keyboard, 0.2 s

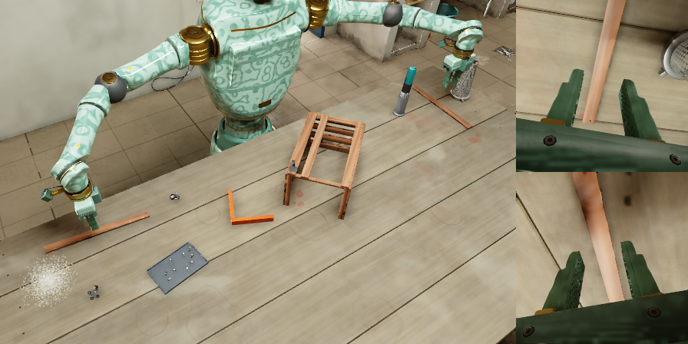R -480 979 747, 0 100 0, -44 0 90, 39. L 757 918 1378, 0 100 0, 89 0 46, 38. Base. Camera 1038, 0 72 70, 100 -1 0

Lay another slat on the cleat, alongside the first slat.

R> d2 f16
